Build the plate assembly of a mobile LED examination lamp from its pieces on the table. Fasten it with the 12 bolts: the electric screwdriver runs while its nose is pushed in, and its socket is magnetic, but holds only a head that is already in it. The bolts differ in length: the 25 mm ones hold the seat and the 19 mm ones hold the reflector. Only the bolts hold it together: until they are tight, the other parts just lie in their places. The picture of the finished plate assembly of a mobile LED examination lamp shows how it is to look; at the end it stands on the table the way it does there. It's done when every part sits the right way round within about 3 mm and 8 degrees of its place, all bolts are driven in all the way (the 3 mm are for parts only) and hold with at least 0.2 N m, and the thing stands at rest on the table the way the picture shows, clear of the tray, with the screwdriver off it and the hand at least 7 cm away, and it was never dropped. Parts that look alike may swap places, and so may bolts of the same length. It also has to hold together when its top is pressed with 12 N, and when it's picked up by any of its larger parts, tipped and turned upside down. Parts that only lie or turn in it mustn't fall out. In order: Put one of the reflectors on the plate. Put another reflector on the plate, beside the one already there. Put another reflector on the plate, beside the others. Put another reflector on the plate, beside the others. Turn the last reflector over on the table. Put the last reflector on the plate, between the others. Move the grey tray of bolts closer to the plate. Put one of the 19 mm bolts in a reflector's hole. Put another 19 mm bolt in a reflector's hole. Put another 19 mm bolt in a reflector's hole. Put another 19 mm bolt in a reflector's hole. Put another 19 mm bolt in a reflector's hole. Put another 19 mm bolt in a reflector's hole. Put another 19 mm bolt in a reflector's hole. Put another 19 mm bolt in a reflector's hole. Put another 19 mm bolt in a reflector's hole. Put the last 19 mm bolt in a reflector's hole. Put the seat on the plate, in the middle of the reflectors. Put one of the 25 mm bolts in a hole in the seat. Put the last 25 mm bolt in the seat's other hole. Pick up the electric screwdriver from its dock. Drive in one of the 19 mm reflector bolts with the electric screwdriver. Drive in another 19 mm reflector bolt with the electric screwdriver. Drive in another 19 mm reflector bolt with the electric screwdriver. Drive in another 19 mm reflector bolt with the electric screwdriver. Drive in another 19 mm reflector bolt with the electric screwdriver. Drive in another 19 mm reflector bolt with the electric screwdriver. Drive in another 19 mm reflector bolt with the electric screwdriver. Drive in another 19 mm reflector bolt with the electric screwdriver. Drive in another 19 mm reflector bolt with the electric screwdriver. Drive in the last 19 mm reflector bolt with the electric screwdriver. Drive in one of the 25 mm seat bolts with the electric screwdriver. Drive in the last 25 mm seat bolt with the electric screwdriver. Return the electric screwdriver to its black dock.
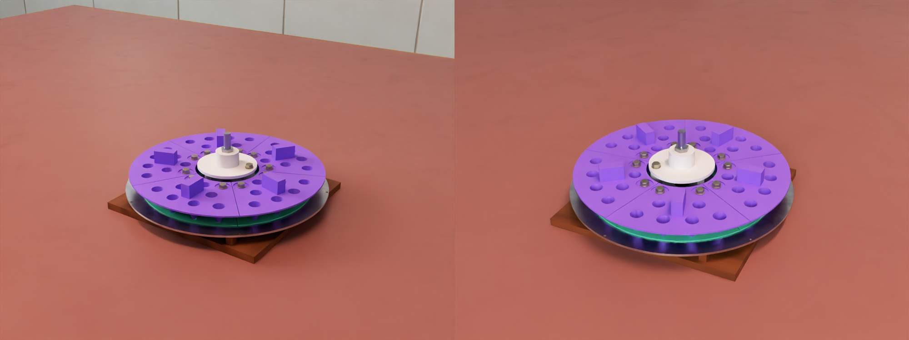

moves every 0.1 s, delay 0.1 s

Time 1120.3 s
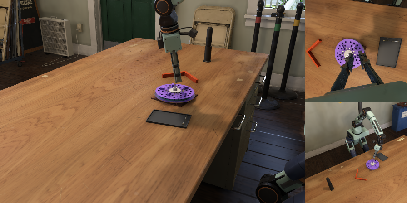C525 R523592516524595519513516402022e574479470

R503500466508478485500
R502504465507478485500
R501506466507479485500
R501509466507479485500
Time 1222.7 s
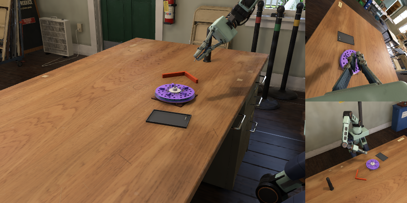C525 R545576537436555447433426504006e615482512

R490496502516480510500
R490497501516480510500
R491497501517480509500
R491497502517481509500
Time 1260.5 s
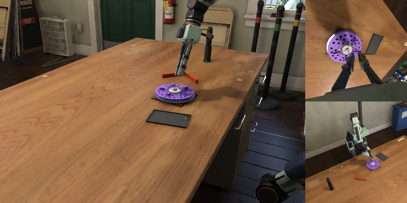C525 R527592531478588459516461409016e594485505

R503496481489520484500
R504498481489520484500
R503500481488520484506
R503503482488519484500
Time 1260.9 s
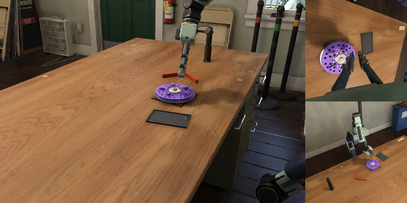C525 R528590522484585450477448418016e590486503

R501505481489519484500
R501505481489520484500
R502504481489520484500
R502505481489520484500
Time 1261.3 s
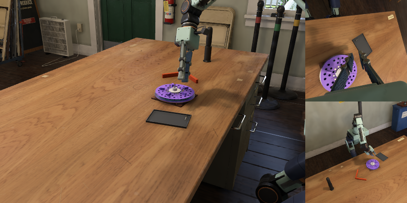C525 R529592514488579440442445439022e587488502

R502506480489520484500
R502508481489520484500
R503510482489520484500
R502513482489520484500
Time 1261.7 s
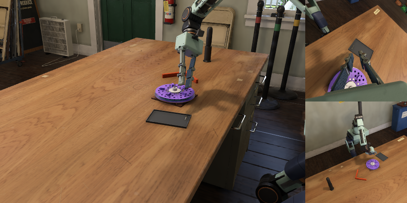C525 R530596504486571431413458474022e585491502

R502515482489519484500
R502517482489519484500
R502518482489520484500
R502519482490519485500
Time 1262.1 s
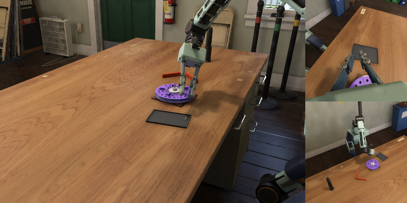C525 R531602497482563425403476504022e582495504

R502519484491517487500
R501517488493514489500
R500514492495510492500
R500510495497505496500
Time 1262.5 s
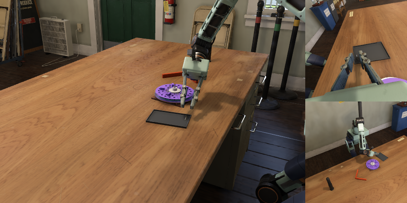C525 R531610491475558422404497529022e580499505

R500506498499502498500
R500502500
hold
hold
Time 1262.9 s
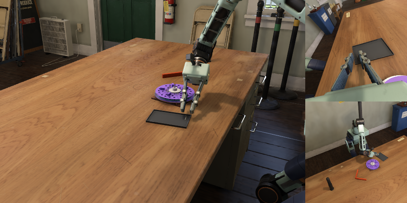C525 R531612490474557422405500532022e580500505

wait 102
R500502500500501500500
R500504500500501500489
R499506500500501500500
R498508500500501501500
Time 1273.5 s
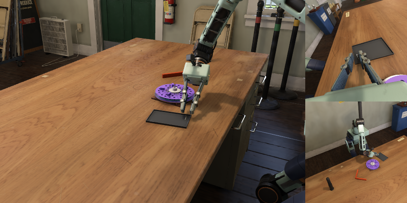C525 R531613490473557422406500533011e580500506

R499507500500501501500
R499505501
R498503501
R497502500
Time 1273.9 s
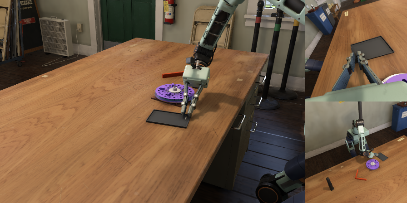C525 R531616490472557423406500534011e580502507

R497503500501499500500
R498502500500497500500
R499503500500496500500
R499504500500496500500
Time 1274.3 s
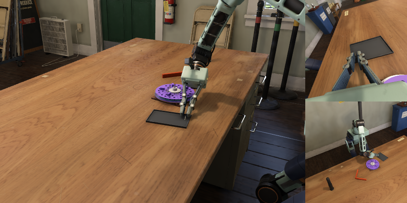C525 R530617491474557422405500531011e578504507

R499503500500497500500
R500503500501498500500
hold
hold
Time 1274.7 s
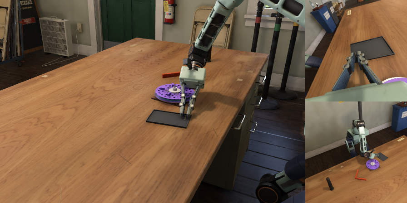C525 R529617491477557421404499527011e577505507

hold
R500503500500500499500
hold
hold
hold
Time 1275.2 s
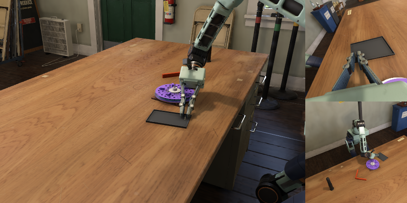C525 R529617491478557421404500527011e577505507

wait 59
R500501499
R500500499
R500499499
hold
R499500500
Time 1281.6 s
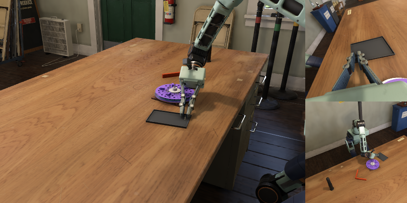C525 R529616490478557421404500527011e577505506

R499502501
hold
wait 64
R500501500500500500494
hold
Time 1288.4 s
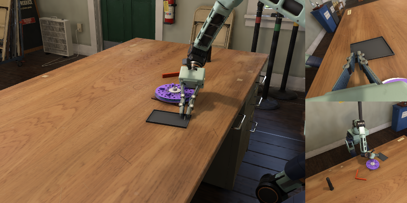C525 R529617490478557421404500527011e577505507

hold
hold
hold
R500500500500500500506
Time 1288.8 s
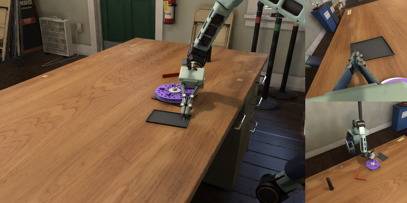C525 R529617491478557421404500527000e577505507

hold
hold
hold
hold
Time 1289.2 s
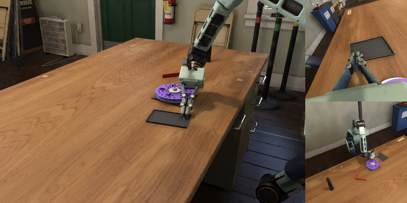C525 R529617491478557421404500527002e577505507

hold
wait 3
R500499501
R500500500500500500510
hold
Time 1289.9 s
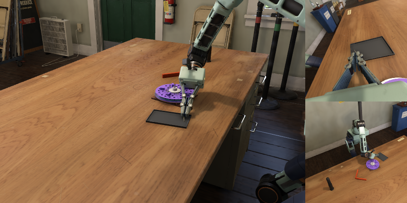C525 R529617491478557421404500527003e577505507

hold
hold
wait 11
R500499500
R500497500
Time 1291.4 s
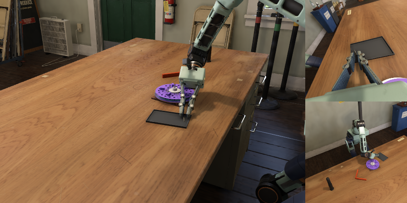C525 R529617491478557421404500527012e577505507

R500493500500501500500
R501491499500502500510
R502491499500503500500
R503492500500504500500
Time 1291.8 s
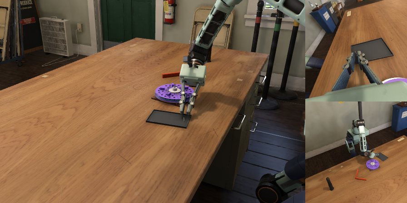C525 R530613490476557421404500530023e579502506

R503495500501504500500
R502498500501503500500
hold
hold
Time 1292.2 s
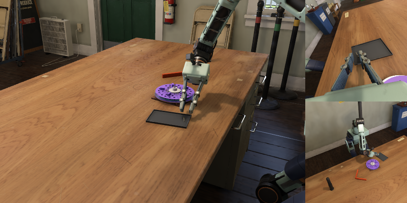C525 R531612490472558423406500534022e580499505

hold
hold
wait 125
R498499499500498500500
R497499498500495500500
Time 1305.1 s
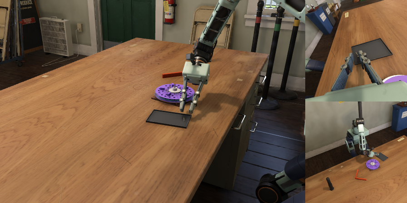C525 R530612490473558423405500533022e580499505

R496500497499492500500
R496501496499491500500
R496501496500490500500
R496500497500492500500
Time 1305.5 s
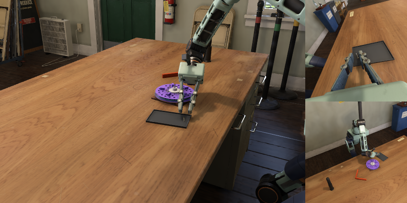C525 R529612489484557420402500520022e576503504

R497500498500494500500
R498500499
R499499500500499500500
hold
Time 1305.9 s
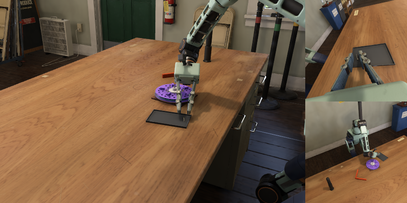C525 R528612488489557419401500514022e575505504

R500500500
hold
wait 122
R500501500500500500495
R500502500
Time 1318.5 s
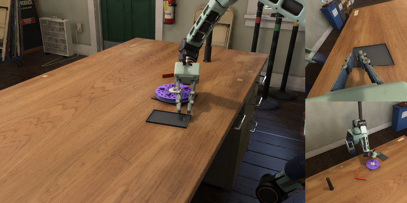C525 R528612488488557419401500514022e575505504

R500504499500499500494
R500507499
R500509498
R500509499
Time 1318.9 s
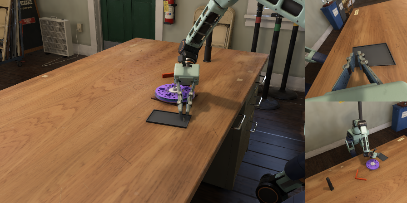C525 R528614488489557419401500513011e574507504

R500507500
R500505501
R500503500
R500502500
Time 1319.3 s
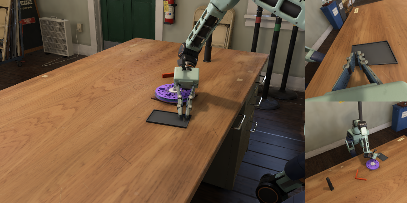C525 R528617488489557419401500513011e573508505

hold
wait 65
R500502500501499500494
R500502500501499500494
R500502500500500500495
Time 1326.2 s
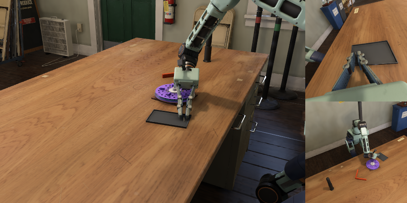C525 R528617488490557419401500512007e573509505

hold
hold
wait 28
R500499500
R500495500501500499500
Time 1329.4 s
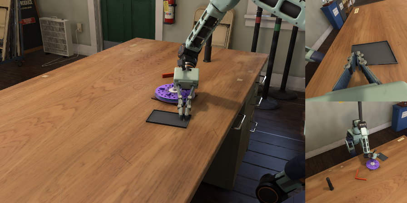C525 R528617488489557418401500513006e573509505

R500488502503500499500
R501482504506499500500
R501476507511498500500
R500473511516498499500
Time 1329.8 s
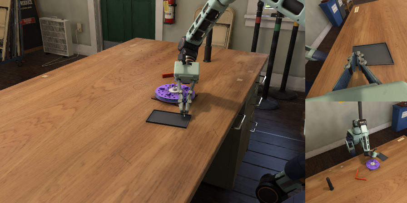C525 R528610490491564424401499512006e575499500

R500473516522497498500
R501475520526496498500
R500478521527496498500
R500481521528496497500
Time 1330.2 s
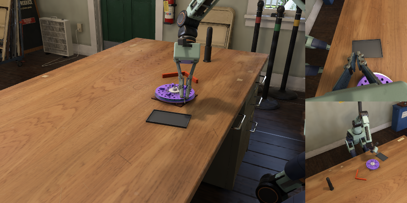C525 R528597499496590457400498506006e579481484

R500486522528496497500
R500488522529496498500
R499492524528496500500
R499494526528496502500
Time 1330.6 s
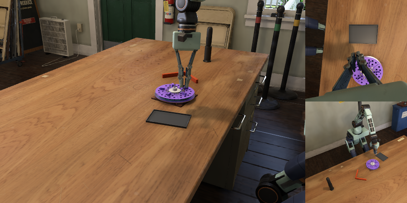C525 R528593508498600492400498500006e583471467

R499499530528496503500
R499504532528496505500
R500512531526495506500
R501519528523495505500
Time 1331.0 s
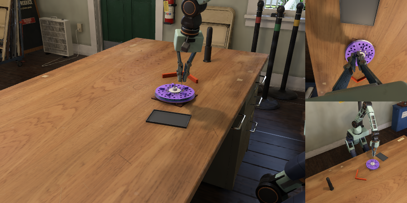C525 R528595521490595531401493492006e582469455

R501521522517497504500
R500520515512498503500
R501515509507499502500
R500511503
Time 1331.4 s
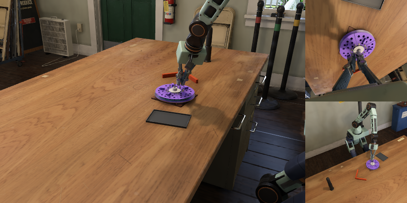C525 R528602528484587548401490487006e573476448

R500506501501500500500
hold
hold
R501500500
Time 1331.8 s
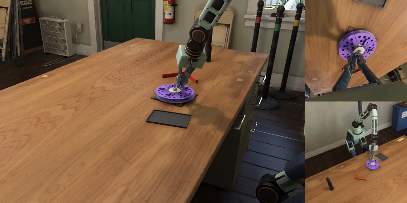C525 R528604528484586548401490486006e572477447

hold
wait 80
R500501500
hold
R499502500
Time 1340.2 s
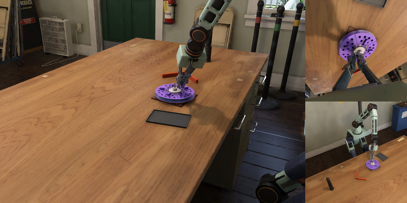C525 R528604528484586548401490486006e572477447

R499503501
R500503501
R500502500
hold
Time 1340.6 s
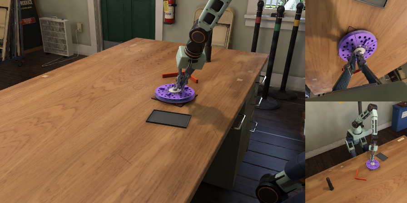C525 R528605528484586548401490486006e571478448

R500501499
hold
R500501500
R500501501
R500501501
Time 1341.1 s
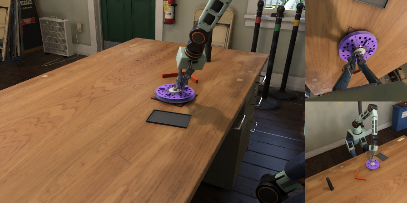C525 R528606528484586548401490486006e571478448

R500501500
hold
R500501500
R500501500
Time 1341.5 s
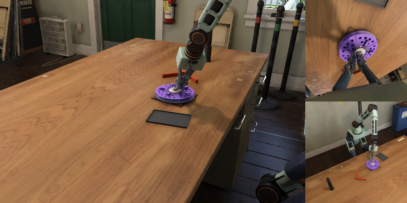C525 R528606528484586548401490486006e571479448

R500501500
hold
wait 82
R500501500
hold
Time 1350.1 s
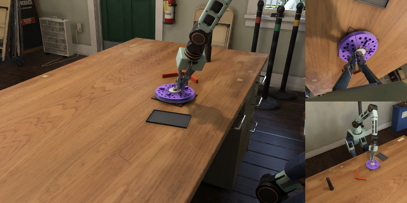C525 R528606528484586548401490486006e570479448

R500502500
R500502500
R500502499
R500502499
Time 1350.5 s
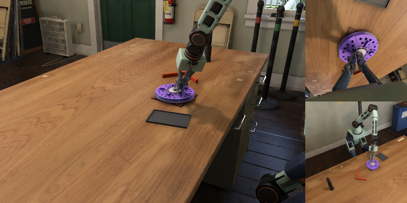C525 R528607528484586548401490486006e570479448

hold
hold
hold
hold
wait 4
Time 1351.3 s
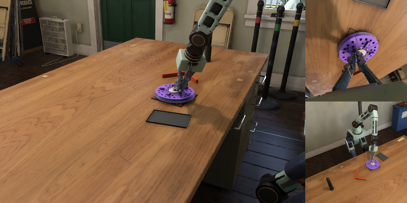C525 R528608528484586548401490486006e570480448

hold
hold
hold
hold
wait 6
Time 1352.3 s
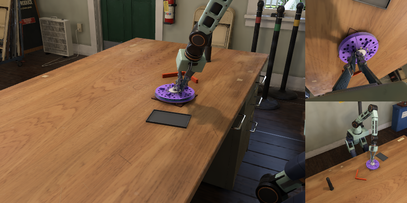C525 R528608528484586548401490486006e570480448

hold
hold
hold
hold
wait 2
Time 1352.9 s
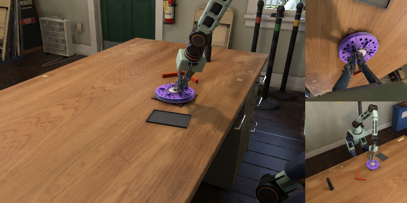C525 R528608528484586548401490486006e570480448

hold
hold
hold
hold
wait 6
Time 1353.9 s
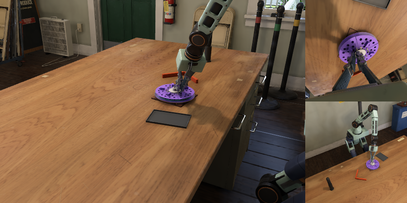C525 R528608528484586548401490486006e570480448

hold
hold
hold
hold
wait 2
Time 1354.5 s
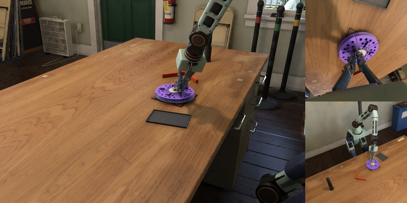C525 R528608528484586548401490486006e570480448

hold
hold
hold
hold
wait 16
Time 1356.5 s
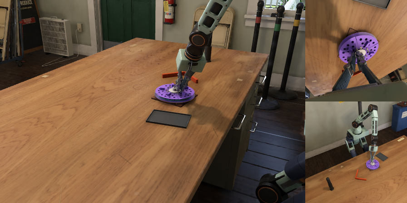C525 R528608528484586548401490486006e570480448

hold
hold
hold
hold
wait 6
